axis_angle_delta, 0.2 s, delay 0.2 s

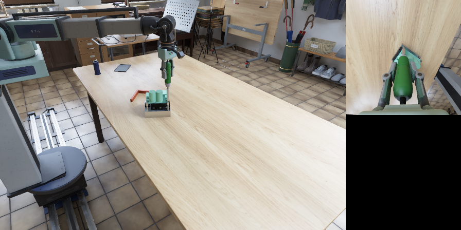R 639 -537 1005, 1 1 -100, -98 -20 -1, 31. Base. Camera 142 -1405 1428, 43 71 -55, 86 -52 1

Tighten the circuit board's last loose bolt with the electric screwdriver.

position: 0.0 0.0 -0.4; rotation: -0.31 0.95 -0.05 0.2; gripper: 0.0
